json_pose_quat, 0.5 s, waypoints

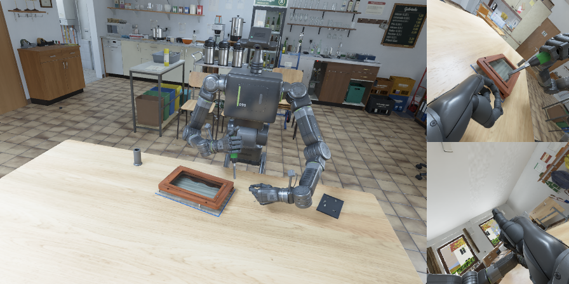R 356 24 285, -27 95 18, 86 15 48, 0, tips 66 95 80, 22 43 72, 6 38 69, -11 36 68, -27 37 71. L 416 92 88, -79 -53 -30, -59 79 16, 0, tips 18 -43 106, 21 -51 108, 6 -45 63, -10 -43 56, -22 -42 51. Base. Camera 1392 79 779, -87 -17 -45, -23 97 7
{"right": {"position": [0.356, 0.024, 0.285], "rotation": [0.475, -0.245, -0.593, -0.603], "gripper": 0.000, "thumb": [0.066, 0.095, 0.080], "index": [0.022, 0.043, 0.072], "middle": [0.006, 0.038, 0.069], "ring": [-0.011, 0.036, 0.068], "little": [-0.027, 0.037, 0.071]}, "left": {"position": [0.416, 0.092, 0.088], "rotation": [0.580, 0.296, -0.748, 0.125], "gripper": 0.000, "thumb": [0.018, -0.043, 0.106], "index": [0.021, -0.051, 0.108], "middle": [0.006, -0.045, 0.063], "ring": [-0.010, -0.043, 0.056], "little": [-0.022, -0.042, 0.051]}, "base": [0.000, 0.000, 0.000]}

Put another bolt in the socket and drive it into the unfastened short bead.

{"right": {"position": [0.409, -0.068, 0.298], "rotation": [0.434, -0.406, -0.541, -0.595], "thumb": [0.064, 0.096, 0.080], "index": [0.022, 0.043, 0.069], "middle": [0.005, 0.041, 0.065], "ring": [-0.012, 0.038, 0.064], "little": [-0.027, 0.038, 0.068]}, "left": {"position": [0.415, 0.092, 0.088], "thumb": [0.019, -0.048, 0.103], "index": [0.020, -0.045, 0.105], "middle": [0.006, -0.044, 0.063], "ring": [-0.011, -0.042, 0.056], "little": [-0.021, -0.042, 0.051]}}
